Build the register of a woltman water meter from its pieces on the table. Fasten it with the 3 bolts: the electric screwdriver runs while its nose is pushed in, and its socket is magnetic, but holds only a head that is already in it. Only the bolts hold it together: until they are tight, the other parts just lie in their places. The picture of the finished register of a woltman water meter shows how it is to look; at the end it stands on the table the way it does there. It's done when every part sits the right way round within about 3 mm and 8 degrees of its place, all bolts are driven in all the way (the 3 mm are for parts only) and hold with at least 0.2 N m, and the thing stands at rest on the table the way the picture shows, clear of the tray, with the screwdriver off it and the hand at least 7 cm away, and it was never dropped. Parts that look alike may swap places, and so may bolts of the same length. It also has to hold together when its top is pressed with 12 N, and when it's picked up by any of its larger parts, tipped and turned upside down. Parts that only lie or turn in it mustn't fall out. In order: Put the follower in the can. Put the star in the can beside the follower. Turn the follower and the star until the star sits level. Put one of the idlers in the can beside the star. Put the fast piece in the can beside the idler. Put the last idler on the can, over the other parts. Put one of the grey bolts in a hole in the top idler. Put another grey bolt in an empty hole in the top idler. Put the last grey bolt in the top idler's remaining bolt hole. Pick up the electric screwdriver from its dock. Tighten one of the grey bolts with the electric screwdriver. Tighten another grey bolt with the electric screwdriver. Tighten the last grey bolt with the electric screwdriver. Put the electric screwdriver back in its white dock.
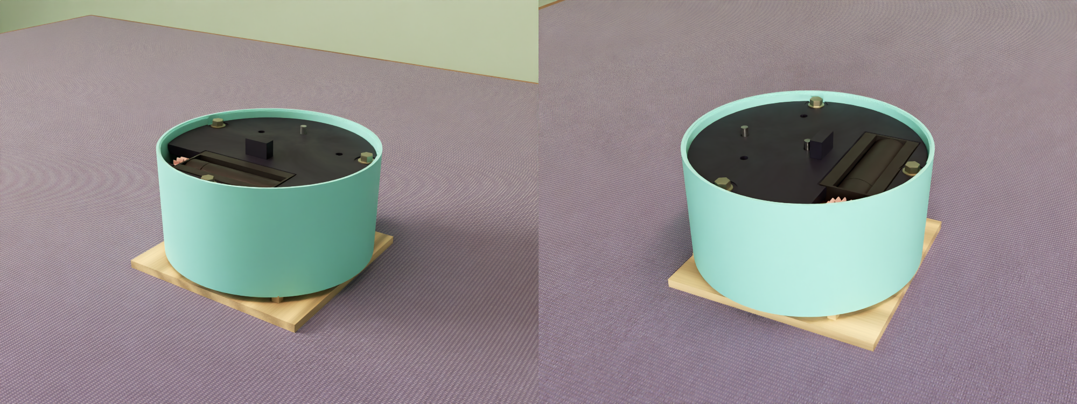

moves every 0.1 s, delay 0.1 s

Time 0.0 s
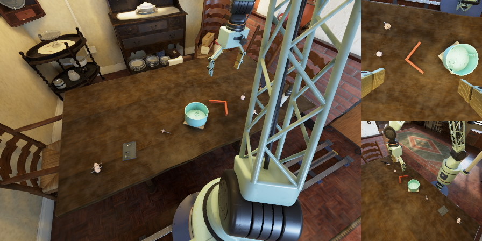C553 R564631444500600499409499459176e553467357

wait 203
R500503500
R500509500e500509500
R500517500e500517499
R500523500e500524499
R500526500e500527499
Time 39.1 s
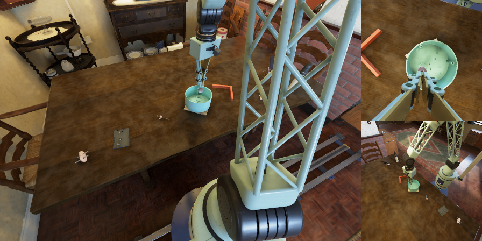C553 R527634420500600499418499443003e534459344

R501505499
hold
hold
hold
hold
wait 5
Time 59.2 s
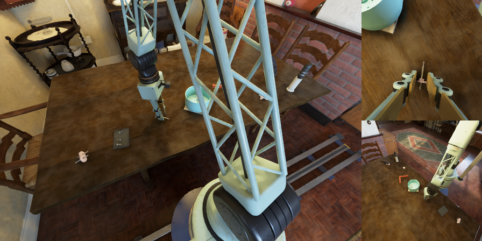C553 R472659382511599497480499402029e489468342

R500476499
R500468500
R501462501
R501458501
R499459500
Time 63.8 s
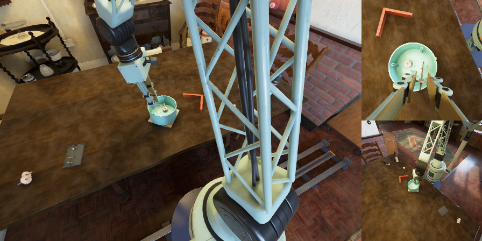C553 R464630378522597504500504400029e494455318

R470499484506478487500
R470502485506479487500
R470507486507479487500
R470510486507478487500
R469514485508477487500
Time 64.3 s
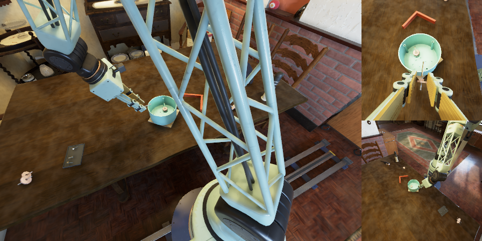C553 R450629371538589524537510407029e474460308

R468518483508477486500
R466524482509476486500
R465528483510476486500
R467529484509477488500
R470530485508480490500
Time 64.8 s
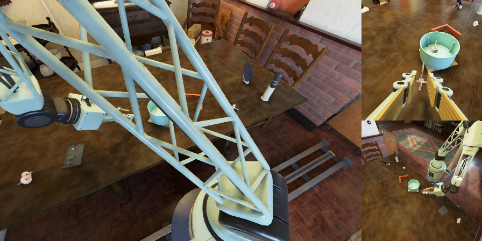C553 R431640363542570557577506436029e444474296

R476529487506484493500
R482527490504488495500
R490522494502492497500
R496517497500496499500
R500511499
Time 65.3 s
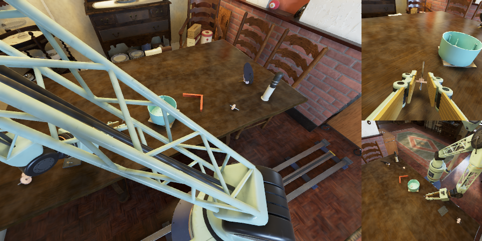C553 R419653357534558574591500458029e422492286

R500507500
R500504501
hold
hold
hold
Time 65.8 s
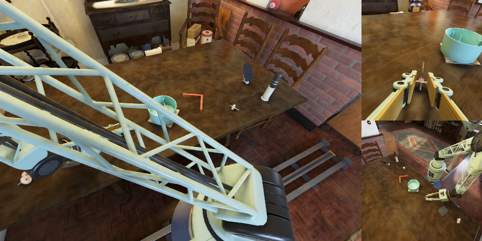C553 R418658357533558575592499460029e420495287

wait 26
R500501500
R500503500
R500504501
R500505501
R501505500
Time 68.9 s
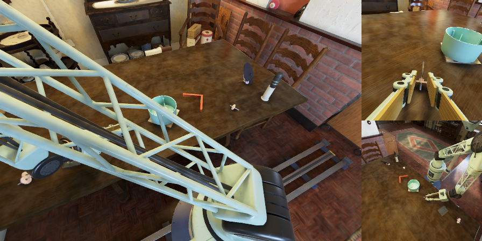C553 R418659357533558575592499460029e420495287

R501504500
R501503500
R500504500
R500500500
hold
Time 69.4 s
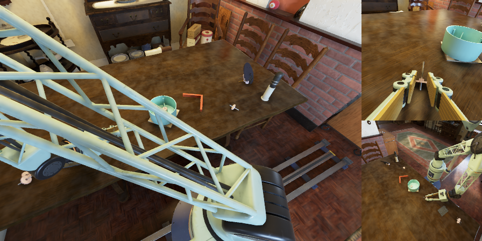C553 R418661357533557575592500460029e418497287

hold
hold
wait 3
R500500500500500500517
hold
hold
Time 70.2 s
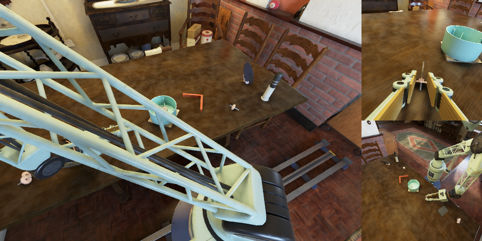C553 R418660357533558575592499460030e419497287

hold
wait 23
R499498498
R498496495
R496493492
R494491490
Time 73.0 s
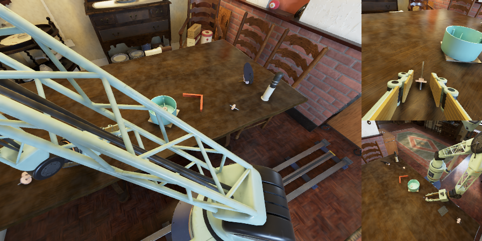C553 R418660356533558575592500460046e419496286

R494488489500503502500
R495485489501507503494
R497483494501512505500
R499483499501517507500
R504484507500523509500
